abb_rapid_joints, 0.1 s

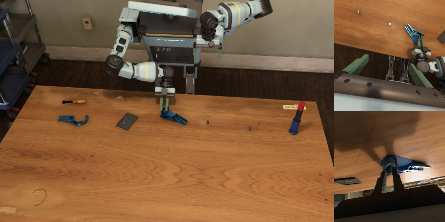R joints 115 9 -114 122 -148 95 121, 446 -10 794, 71 -1 -71, 1 100 0, 18. L joints 4 135 58 118 134 -88 60, 376 215 1109, 1 0 -100, 0 -100 0, 110. Torso joints 357. Base. Camera 1874 229 2157, -72 -11 -69, -12 99 -3
T_ROB_R: MoveAbsJ [115.5,9.4,-114.2,122.1,-147.7,94.8,121.4], vmax, fine, tool0;
T_ROB_R: g_MoveTo 18.1;
T_ROB_L: MoveAbsJ [4.2,135.0,57.7,118.2,134.3,-87.8,59.5], vmax, fine, tool0;
T_ROB_L: g_MoveTo 110.0;
Set_torso [356.6];
Set_base [0.0,0.0,0.0];

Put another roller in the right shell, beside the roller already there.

T_ROB_R: MoveAbsJ [115.5,9.5,-114.1,122.2,-147.5,94.9,121.3], vmax, fine, tool0;
